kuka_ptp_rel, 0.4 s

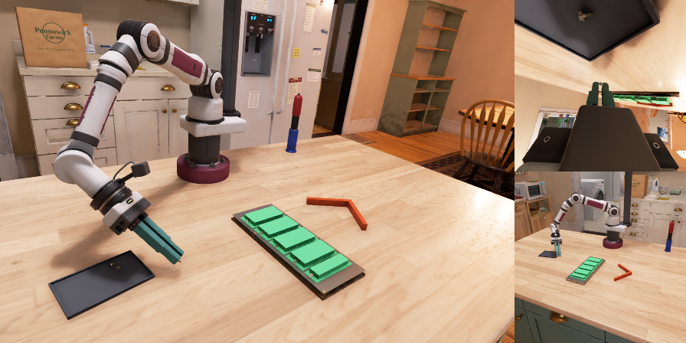R joints 57 62 82 39 75 12, 398 -261 41, 58 53 -62, -72 69 -9, 6. Camera 863 -447 431, -73 56 -39, 58 81 9

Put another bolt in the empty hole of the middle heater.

PTP_REL {A1 -16.05, A2 -12.61, A3 14.33, A4 1.18, A5 -21.98, A6 11.60}
GRIP(0.0)
